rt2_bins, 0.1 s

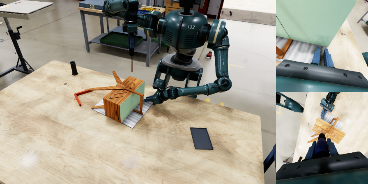R 426 -190 419, -1 1 -100, 81 59 0, 35. L 391 -95 35, -9 -81 -58, -99 10 1, 13. Base. Camera 1315 269 860, -72 -34 -61, -43 90 1

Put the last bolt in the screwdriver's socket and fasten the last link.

0 128 128 128 128 128 128 252 128 125 126 128 127 129 225 128 128 128
